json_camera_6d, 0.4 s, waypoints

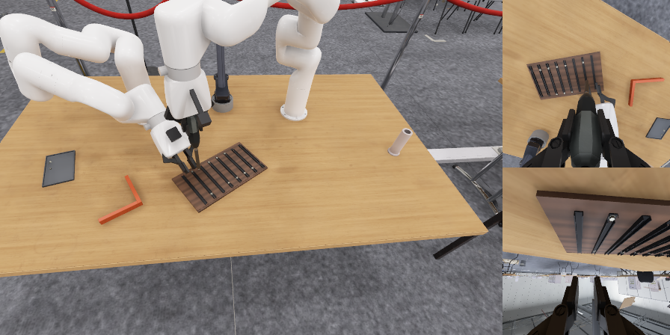R -210 -10 849, 51 85 12, 71 -50 49, 21. L -158 -117 690, -5 63 77, -86 37 -36, 30. Camera 1514, 6 -64 -77
{"right": {"position": [-0.210, -0.010, 0.849], "rotation": [-0.479, 0.166, 0.862, 0.711, -0.502, 0.492], "gripper": 0.021}, "left": {"position": [-0.158, -0.117, 0.690], "rotation": [0.515, 0.680, -0.521, -0.856, 0.370, -0.362], "gripper": 0.030}}

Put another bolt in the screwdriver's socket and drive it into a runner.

{"right": {"position": [-0.181, -0.020, 0.878], "rotation": [-0.777, 0.117, 0.619, 0.392, -0.679, 0.620], "gripper": 0.029}, "left": {"position": [-0.084, -0.193, 0.800], "rotation": [0.522, 0.677, -0.519, -0.852, 0.375, -0.367], "gripper": 0.000}}
